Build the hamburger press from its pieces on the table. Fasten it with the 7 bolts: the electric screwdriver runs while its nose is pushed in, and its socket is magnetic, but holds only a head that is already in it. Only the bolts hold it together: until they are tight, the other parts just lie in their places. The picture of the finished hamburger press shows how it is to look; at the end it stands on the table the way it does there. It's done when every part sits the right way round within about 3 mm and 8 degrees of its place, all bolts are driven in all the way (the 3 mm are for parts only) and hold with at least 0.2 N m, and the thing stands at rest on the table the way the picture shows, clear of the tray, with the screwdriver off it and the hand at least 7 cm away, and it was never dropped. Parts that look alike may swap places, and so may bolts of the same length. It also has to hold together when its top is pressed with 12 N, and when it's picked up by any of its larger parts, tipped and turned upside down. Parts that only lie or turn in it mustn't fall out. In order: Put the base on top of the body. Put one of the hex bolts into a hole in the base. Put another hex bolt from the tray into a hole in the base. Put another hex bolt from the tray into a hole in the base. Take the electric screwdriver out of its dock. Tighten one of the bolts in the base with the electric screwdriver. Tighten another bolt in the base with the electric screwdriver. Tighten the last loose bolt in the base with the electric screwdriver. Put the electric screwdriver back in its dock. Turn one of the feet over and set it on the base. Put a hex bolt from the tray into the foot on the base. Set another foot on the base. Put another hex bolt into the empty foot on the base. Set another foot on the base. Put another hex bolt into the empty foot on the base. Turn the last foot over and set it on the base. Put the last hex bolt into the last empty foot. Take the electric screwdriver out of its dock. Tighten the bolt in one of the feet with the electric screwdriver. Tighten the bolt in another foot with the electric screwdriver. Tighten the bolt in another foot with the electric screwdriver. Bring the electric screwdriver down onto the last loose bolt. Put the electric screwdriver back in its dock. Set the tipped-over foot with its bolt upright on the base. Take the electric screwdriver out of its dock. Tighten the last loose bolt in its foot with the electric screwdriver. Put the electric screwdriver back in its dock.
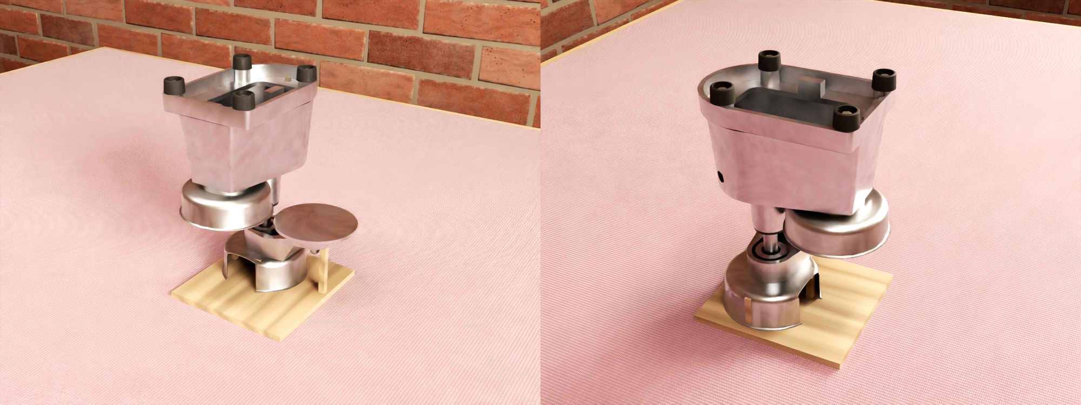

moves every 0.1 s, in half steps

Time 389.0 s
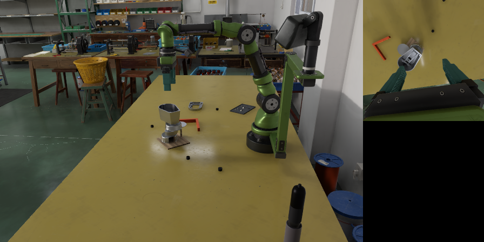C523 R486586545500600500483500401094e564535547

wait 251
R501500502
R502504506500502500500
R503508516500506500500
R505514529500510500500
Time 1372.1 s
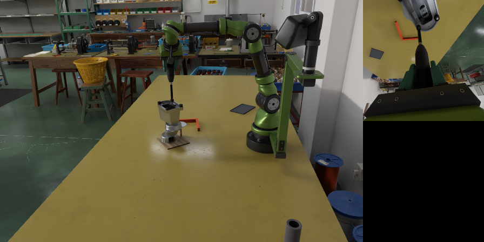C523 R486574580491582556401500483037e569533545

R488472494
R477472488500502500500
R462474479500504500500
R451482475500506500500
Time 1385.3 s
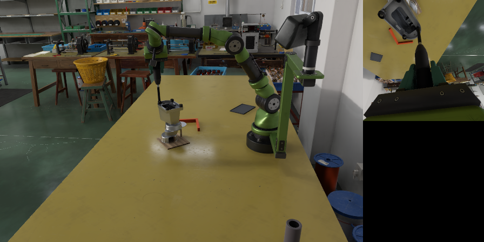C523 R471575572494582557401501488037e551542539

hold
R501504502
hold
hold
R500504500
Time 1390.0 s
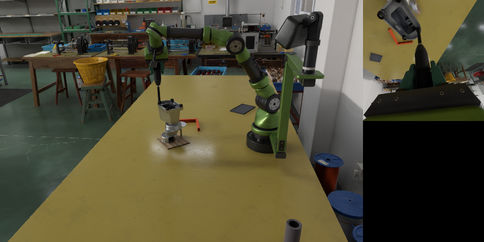C523 R471575572493582557401500488037e552542538

R500502500
R500500500
R500496500
R500496500
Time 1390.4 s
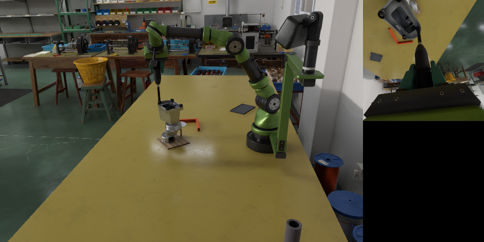C523 R471574572494582557401500488037e551542538

R500492500
R500490500
R501490502
hold
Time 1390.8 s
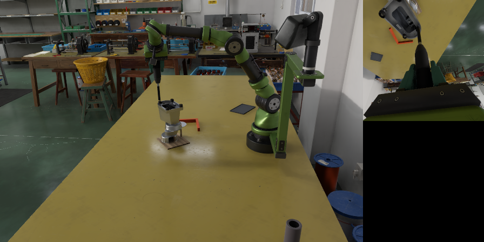C523 R471573572494582557401501488037e551543538

R500496500
hold
hold
Re501502492
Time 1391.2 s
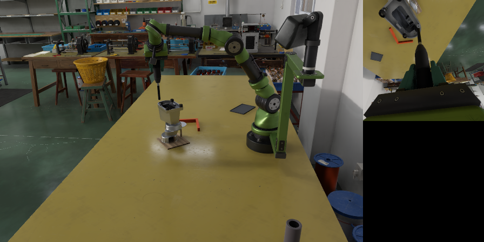C523 R471573572494582557401501489037e551543538

hold
hold
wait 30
R500500500
R500502500
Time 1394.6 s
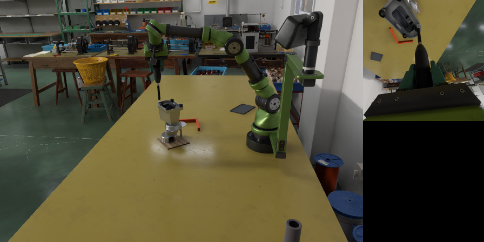C523 R471573572494582557401501489037e551543537

R500506500500500503500
R500510500
R500510500
R500506500
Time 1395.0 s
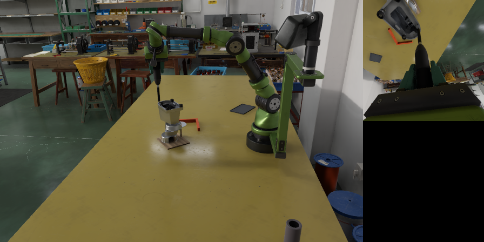C523 R471575572493582557401499489037e552542537

R499502498
hold
hold
R502498499
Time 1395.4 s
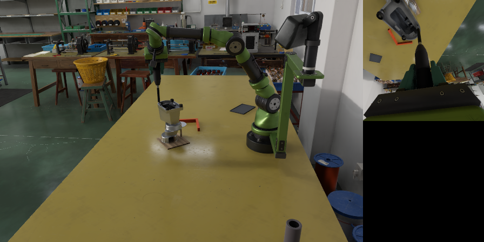C523 R471576572493582557401499489037e552542537

R503498500
hold
R500498503
R497498503
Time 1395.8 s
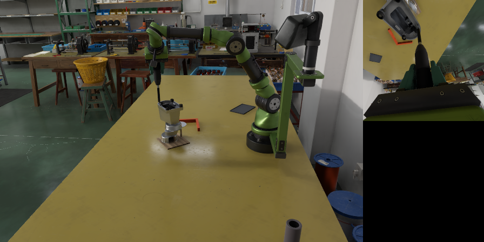C523 R471575573493582557401499489037e552542537

R497500500
R499500496
R500498497
hold
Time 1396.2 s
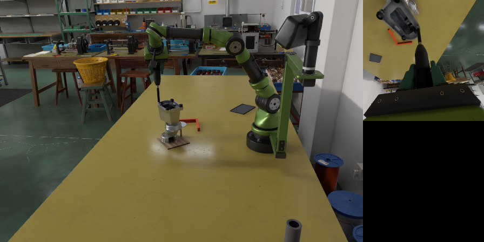C523 R471576572493582557401499489037e552542537

R501498502
hold
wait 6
R502500499
R502506499
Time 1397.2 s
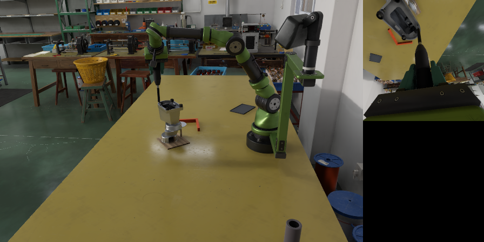C523 R471576572493582557401499489037e552542537

R500510500
R500512500
R500512500
R499512498
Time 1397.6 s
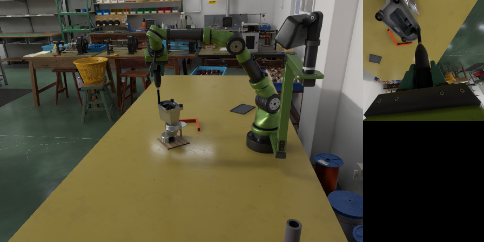C523 R471578573493582557401499488037e552542537

R502512499
R502514499
hold
hold
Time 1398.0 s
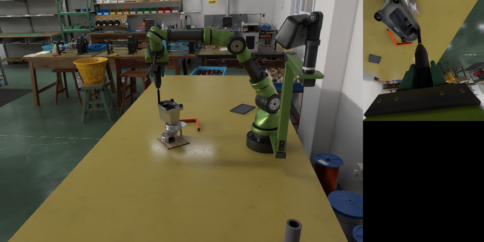C523 R471579573493582557401499488037e553541537

hold
R497512497
hold
hold
